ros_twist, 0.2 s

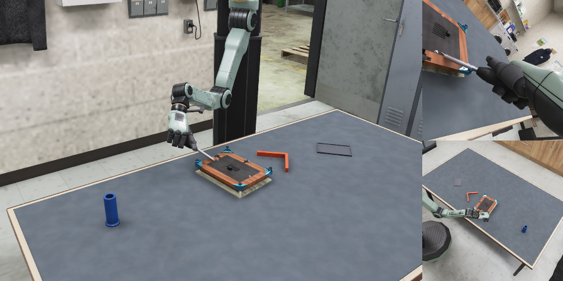R 693 -327 73, 20 -24 -95, 98 7 19, 0, tips 81 114 94, 28 40 87, 7 37 71, -16 37 60. Base. Camera 2132 -265 836, -90 5 -44, 5 100 1

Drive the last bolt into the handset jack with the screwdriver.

twist: {linear: {x: 0.005, y: 0.050, z: 0.001}, angular: {x: 0.00, y: 0.00, z: 0.00}}
gripper: {position: 0.000}
thumb: {thumb_x: 0.000, thumb_y: 0.000, thumb_z: 0.000}
index: {index_x: 0.000, index_y: 0.000, index_z: 0.000}
middle: {middle_x: 0.000, middle_y: 0.000, middle_z: 0.000}
ring: {ring_x: 0.000, ring_y: 0.000, ring_z: 0.000}
cmd_vel: {linear: {x: 0.000, y: 0.000}, angular: {z: 0.00}}
